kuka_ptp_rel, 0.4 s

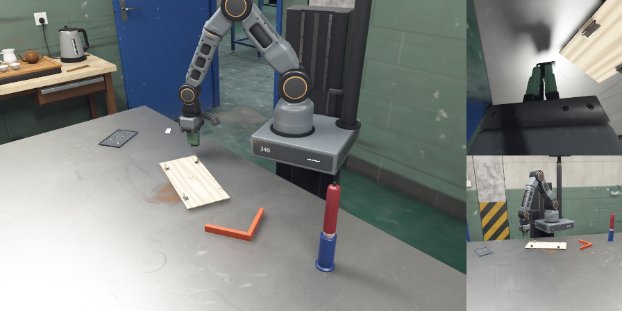R joints 69 31 125 1 25 11, 192 -334 816, 0 1 -100, 99 17 0, 7. Torso joints 480. Base. Camera 1324 462 1477, -77 -43 -47, -48 88 -2

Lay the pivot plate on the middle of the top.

PTP_REL {A1 -8.37, A2 -1.76, A3 1.32, A4 0.24, A5 1.42, A6 -20.68}
GRIP(4.5)
